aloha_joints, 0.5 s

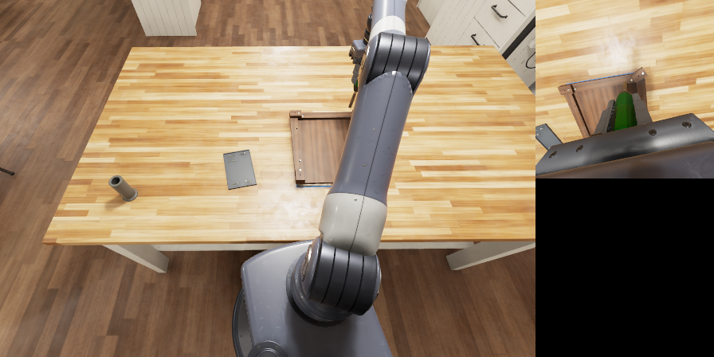R joints 29 64 28 0 88 -25, 629 -314 946, 0 1 -100, -7 -100 -1, 30. Torso joints 471. Base. Camera 8 138 1481, 50 -11 -86, -22 -98 0
[0.504, 1.117, 0.487, -0.003, 1.539, -0.436, 0.27, 0.471, 0.000, 0.000, 0.000]

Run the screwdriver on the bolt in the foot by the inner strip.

[0.582, 1.216, 0.318, -0.008, 1.610, -0.511, 0.00, 0.471, 0.000, 0.000, 0.000]
